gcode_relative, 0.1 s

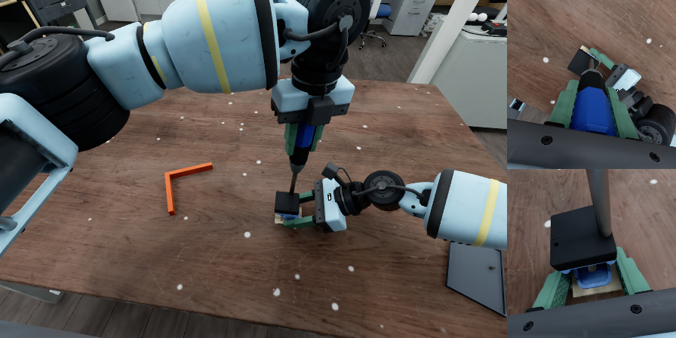R 508 -37 777, 1 82 -58, 100 0 0, 52. L 530 -32 974, 0 0 -100, 36 -93 0, 33. Base. Head 8 48. Camera 210 11 1256, 66 9 -74, 14 -99 0

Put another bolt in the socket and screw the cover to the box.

T1 G91 G1 X0.0 Y0.0 Z0.0 A0.0 B0.0 C0.0 S41.9
T2 G91 G1 X-0.2 Y0.5 Z8.4 A0.0 B0.0 C0.0 S0.0
